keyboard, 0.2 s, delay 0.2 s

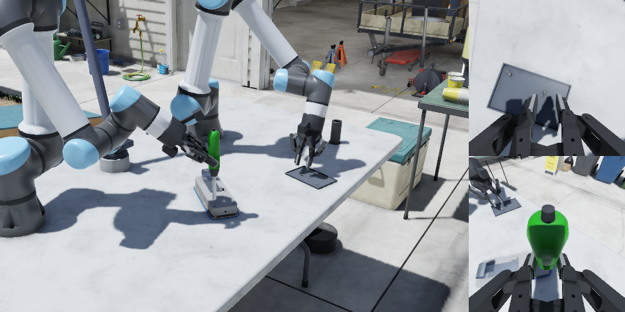R -54 574 1311, 79 61 9, 12 -1 -99, 31. L 248 702 1609, -20 92 -33, -86 -1 51, 30. Camera 758, 1 40 92, 100 -2 0

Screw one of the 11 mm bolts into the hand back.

R> f1 x10 L> f1
